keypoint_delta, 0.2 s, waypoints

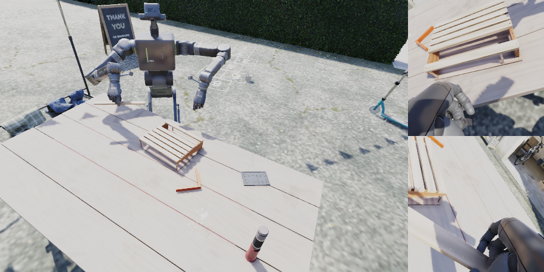R -504 756 1175, 0 100 0, 14 0 -99, 12, tips 16 28 106, 17 66 107, 6 45 63, -10 43 56, -22 42 51. L -16 819 1277, -11 97 23, 24 -20 95, 21, tips 16 -21 107, 17 -72 108, 6 -44 74, -10 -40 66, -21 -39 60. Base. Camera 948, 3 65 76, 100 -5 0

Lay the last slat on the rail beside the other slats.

R501501499500500489496500513t500505498i501493497m500499501r500500500l500500500 L500500499501500505499502497t500500500i500500500m500500500l500500500 B510537473
